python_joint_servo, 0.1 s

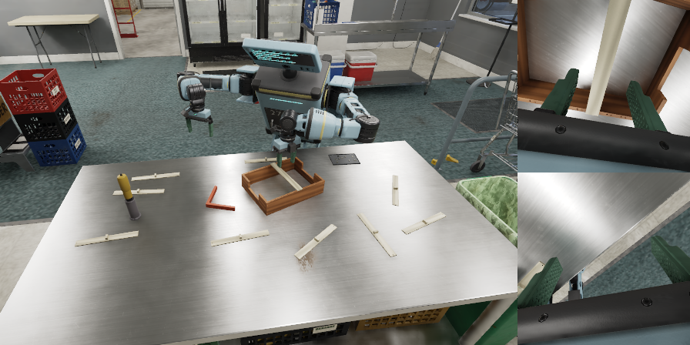R joints 128 76 -85 122 -82 99 -132, 410 -363 948, 1 0 -100, 0 -100 0, 110. L joints 122 31 -86 111 -87 94 -49, 457 100 913, 0 0 -100, -78 62 0, 60. Torso joints 356. Base. Camera 1532 400 1681, -74 -30 -60, -37 93 0
right.servo_j([2.229, 1.318, -1.481, 2.138, -1.428, 1.726, -2.309])
right.gripper.move(0.110)
left.servo_j([2.138, 0.541, -1.504, 1.934, -1.517, 1.636, -0.850])
left.gripper.move(0.060)
torso.move(0.356)
base.move(0.000, 0.000, 0.000)

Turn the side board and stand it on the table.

right.servo_j([2.216, 1.344, -1.483, 2.135, -1.443, 1.716, -2.335])
left.servo_j([2.138, 0.541, -1.504, 1.935, -1.517, 1.636, -0.851])
